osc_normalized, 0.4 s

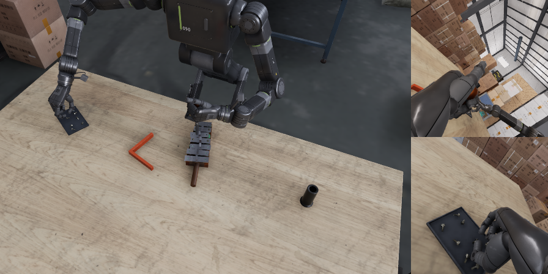R 503 -438 24, 11 9 -99, 99 -9 10, 5, tips 18 33 106, 18 62 107, 6 43 74, -10 40 66, -21 39 60. L 380 97 239, -26 -94 21, -97 24 -10, 0, tips 67 -95 79, 22 -32 70, 5 -30 61, -11 -29 58, -29 -50 72. Base. Camera 1167 517 1083, -58 -25 -77, -40 91 1

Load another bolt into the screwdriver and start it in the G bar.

[0.002, 0.004, -0.016, 0.075, -0.039, -0.441, 0.89, 0.000, 0.000, 0.000, 0.000, 0.000, 0.000, 0.000, 0.000, 0.000, 0.000, 0.000, 0.000, 0.000, 0.000, 0.000, 0.000, 0.000, 0.000, 0.000, 0.000, 0.000, 1.00, 0.000, 0.000, 0.000, 0.000, 0.000, 0.000, 0.000, 0.000, 0.000, 0.000, 0.000, 0.000, 0.000, 0.000, 0.000, 0.000, 0.000, 0.000]
